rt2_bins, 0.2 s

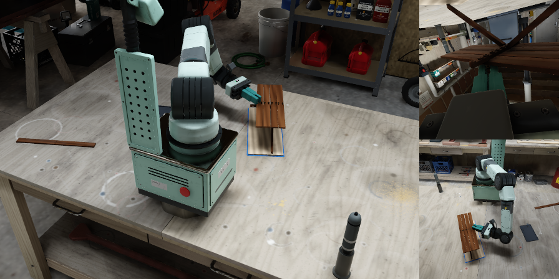R 459 -48 140, -33 -93 -14, 94 -33 1, 6. Camera -927 -554 1003, 72 37 -58, 45 -89 -1

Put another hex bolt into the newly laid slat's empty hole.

0 128 127 130 128 128 128 255
